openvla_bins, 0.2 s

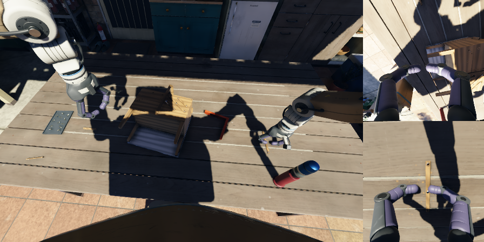R 418 110 732, 0 57 82, -99 -12 8, 18, tips 0 -18 130, 0 17 130. L -281 -34 528, 0 57 82, 46 -73 51, 9, tips 0 13 130, 0 -12 130. Base. Head 0 55. Camera 665, 0 -57 -82

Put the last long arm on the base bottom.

124 128 128 128 123 122 39 128 130 128 128 121 124 128 128 128 128 128 128 19 128 128 128 128 128 128 128 128 128 128 128
